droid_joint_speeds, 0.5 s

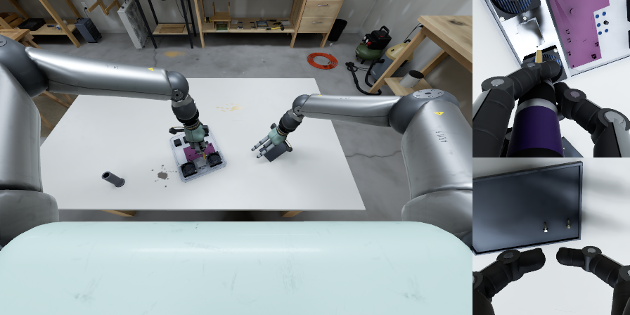R joints 82 34 -114 81 -48 -2 15, 593 -182 54, 13 17 -98, -55 83 7, 9, tips 0 -15 129, 23 101 131, 0 12 131, -23 103 129. L joints 100 31 -120 103 -60 0 -20, 526 156 162, 7 -4 -100, 100 0 7, 24, tips 0 9 144, 23 -2 147, 0 -33 146, -23 10 140. Torso joints 801. Base. Head 0 60. Camera 123 0 750, 49 0 -87, 0 -100 0

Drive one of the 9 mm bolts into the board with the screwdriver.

[-0.04, -0.02, -0.01, -0.05, 0.04, -0.01, -0.03, 0.93, 0.000, 0.000, 0.000, 0.000, 0.000, 0.000, 0.000, 0.000, 0.000, 0.000, 0.000, 0.000, -0.04, -0.02, -0.01, -0.02, 0.02, -0.02, 0.00, 0.93, 0.000, 0.000, 0.000, 0.000, 0.000, 0.000, 0.000, 0.000, 0.000, 0.000, 0.000, 0.000, 0.000, 0.000, 0.000, 0.000, 0.00, 0.00]
